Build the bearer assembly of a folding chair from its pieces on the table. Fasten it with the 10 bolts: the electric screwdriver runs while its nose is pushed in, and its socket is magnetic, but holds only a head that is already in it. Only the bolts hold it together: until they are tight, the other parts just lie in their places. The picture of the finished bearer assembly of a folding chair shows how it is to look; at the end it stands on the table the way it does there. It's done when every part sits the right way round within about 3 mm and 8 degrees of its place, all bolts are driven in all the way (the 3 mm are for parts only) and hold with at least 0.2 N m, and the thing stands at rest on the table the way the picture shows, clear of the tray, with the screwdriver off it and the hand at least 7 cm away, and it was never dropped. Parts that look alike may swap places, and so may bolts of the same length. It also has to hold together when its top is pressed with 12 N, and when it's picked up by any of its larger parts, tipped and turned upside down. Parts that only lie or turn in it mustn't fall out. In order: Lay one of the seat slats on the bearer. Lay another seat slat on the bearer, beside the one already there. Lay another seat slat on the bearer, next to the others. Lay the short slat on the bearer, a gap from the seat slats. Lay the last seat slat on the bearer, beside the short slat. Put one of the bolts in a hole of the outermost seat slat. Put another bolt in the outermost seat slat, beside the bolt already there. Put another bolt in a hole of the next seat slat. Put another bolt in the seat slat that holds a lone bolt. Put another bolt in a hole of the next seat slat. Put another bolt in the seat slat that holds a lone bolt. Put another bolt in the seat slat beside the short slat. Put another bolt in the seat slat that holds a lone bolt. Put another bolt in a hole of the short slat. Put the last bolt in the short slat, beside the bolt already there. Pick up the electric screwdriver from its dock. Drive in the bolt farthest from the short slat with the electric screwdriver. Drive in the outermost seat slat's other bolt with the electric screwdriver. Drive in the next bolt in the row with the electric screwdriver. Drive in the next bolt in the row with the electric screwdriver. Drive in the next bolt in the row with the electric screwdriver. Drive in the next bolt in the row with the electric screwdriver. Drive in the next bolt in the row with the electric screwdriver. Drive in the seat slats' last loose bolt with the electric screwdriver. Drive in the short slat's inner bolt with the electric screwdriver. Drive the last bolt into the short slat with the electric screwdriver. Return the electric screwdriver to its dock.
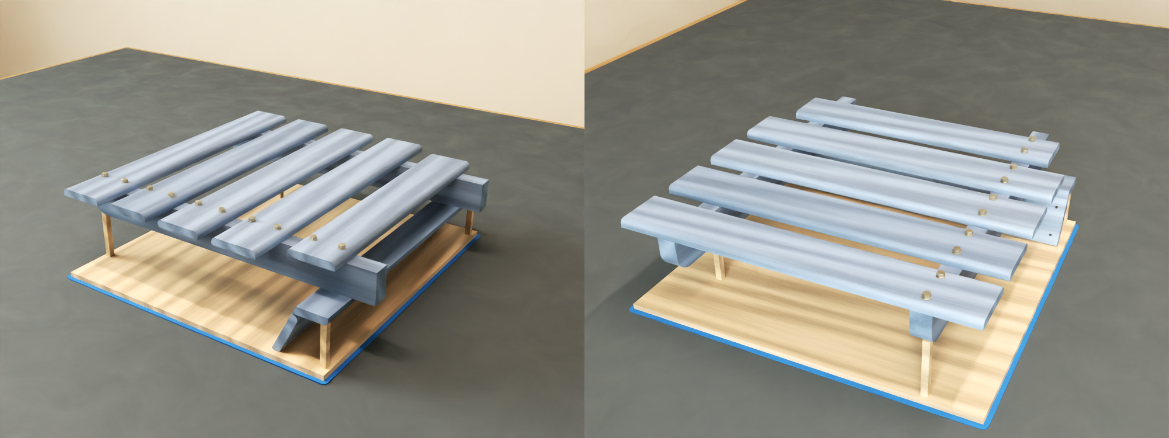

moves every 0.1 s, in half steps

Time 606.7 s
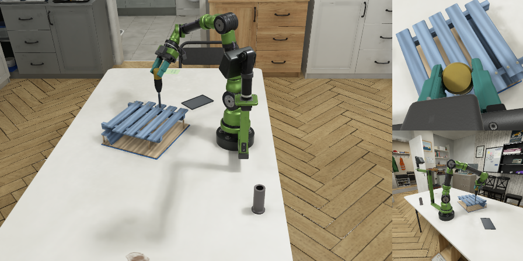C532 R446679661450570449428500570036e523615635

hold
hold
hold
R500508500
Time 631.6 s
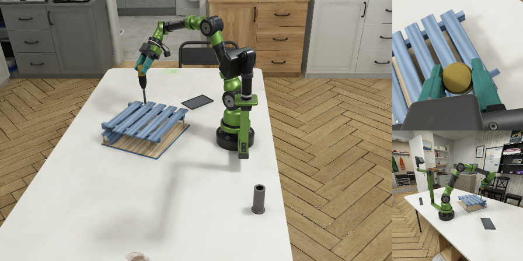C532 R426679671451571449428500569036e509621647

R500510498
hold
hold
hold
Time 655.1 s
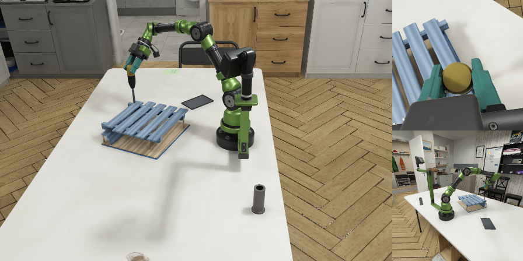C532 R413681677451570449428500569036e499629656

hold
hold
hold
hold
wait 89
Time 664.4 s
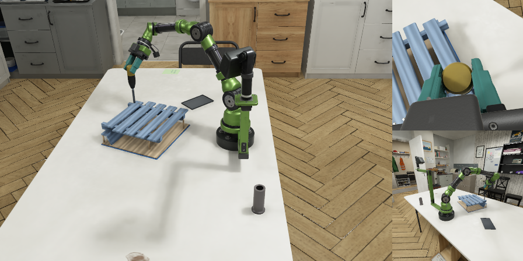C532 R413681677451570449428500569036e499629656

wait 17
R500510502
R500502502
R498492500
R499482496
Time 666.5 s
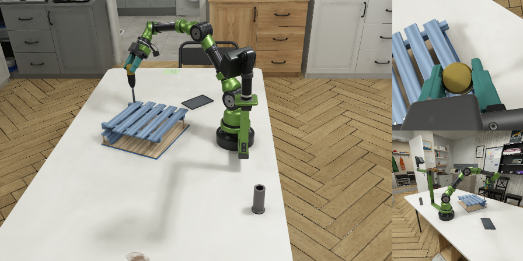C532 R412680677451570449428500569036e499630656

R502466489502498500500
R506452472500494500500
R510456451500488500500
R515464427500480500500
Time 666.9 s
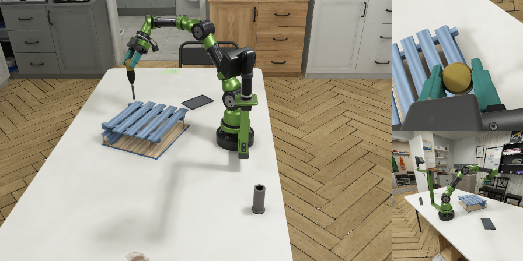C532 R414671669454571446424500565036e501627653

R519476408500476500500
R524484399498474500500
R525488397500472500500
R530492400500470500500
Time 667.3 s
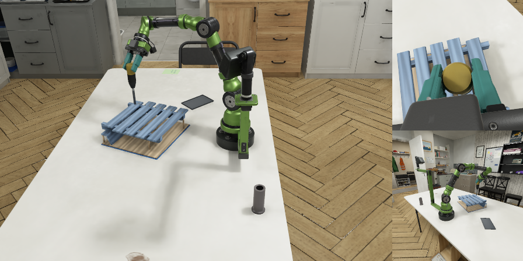C532 R419668648466571438412500548036e505622645

R536492398500470500500
R538492398500470500500
R537494396500470500500
R537496396500470498500
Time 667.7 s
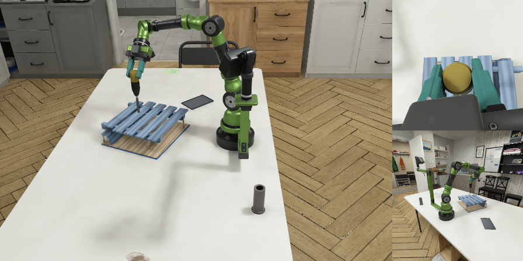C532 R428667625480571432404500528036e511618637

R542494397500468500500
R544494399500468500500
R546494400500470500500
R549494402500470500500
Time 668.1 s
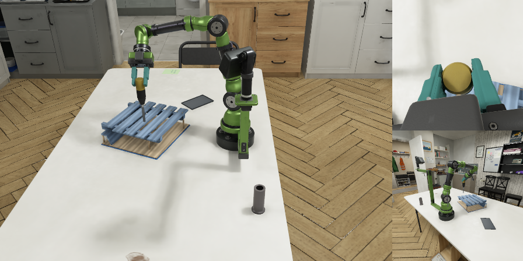C532 R436666606494571430400500508036e515616631

R551494403498468500500
R552494405498468498500
R554494407500468498500
R556496408500468500500
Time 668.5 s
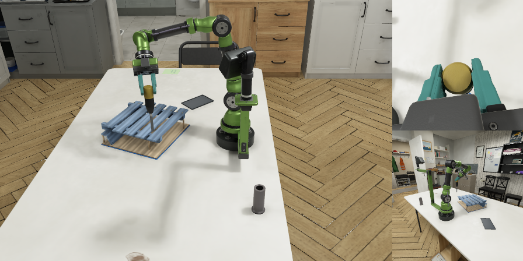C532 R449665583514571431402500481036e518615627

R559498410500468500500
R561498411500468500500
R563496413500468500500
R566496415500466500500
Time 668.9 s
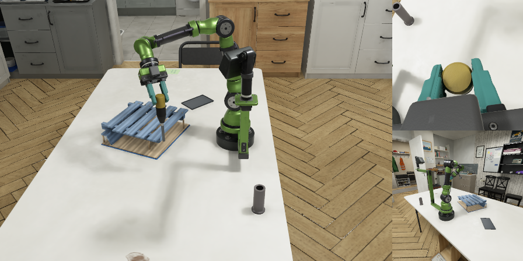C532 R463665563530571437409500457036e519615624

R566498417498466500500
R569498418498468500500
R571498422500468500500
R576498425500466500500
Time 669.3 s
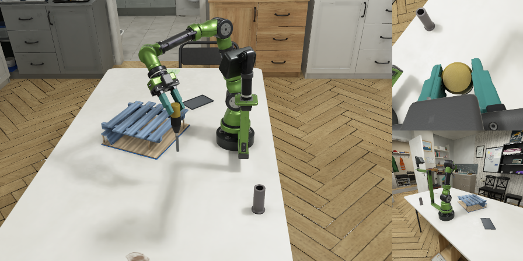C532 R478665546545571446423500436036e517615621

R578498426500466500500
R581498428500468500500
R584498431500468500500
R587498437498468498500
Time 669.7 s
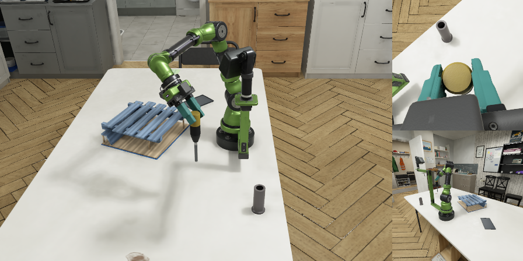C532 R496665531557572459442500419036e511617617

R590500442498466498500
R593502446500468500500
R591504448500468500500
R592504454500468500500
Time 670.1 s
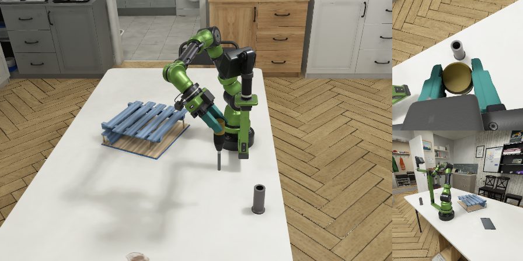C532 R516666519565571475463500407036e505620608

R596504459500470498500
R597506465498472498500
R597512473498472500500
R588520481500474500500
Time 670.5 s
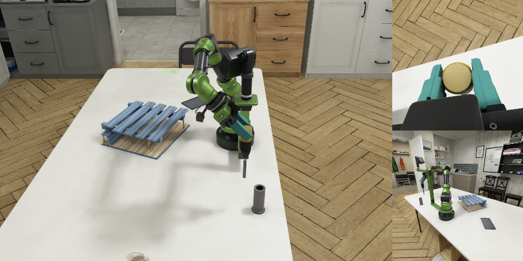C532 R538669513569571489485500401036e503625598

R575528488500480500500
R554534495500488500500e509508476
R532536497500492500500
R514536497
